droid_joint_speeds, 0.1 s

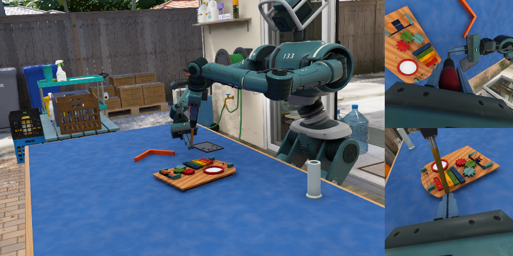R joints 75 47 -100 85 -37 40 -84, 504 -105 69, 7 82 -56, 100 -9 0, 2. L joints 85 18 -74 78 -83 82 30, 511 -22 221, -4 -43 -90, -47 -79 40, 34. Torso joints 351. Base. Camera 1083 1354 520, -37 -90 -23, -92 39 -7

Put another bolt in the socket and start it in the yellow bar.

[0.00, 0.00, 0.00, -0.01, 0.00, 0.00, 0.00, 1.00, 0.05, -0.03, -0.07, -0.08, 0.06, -0.01, 1.72, 1.00, 0.000, 0.000, 0.000, 0.00]
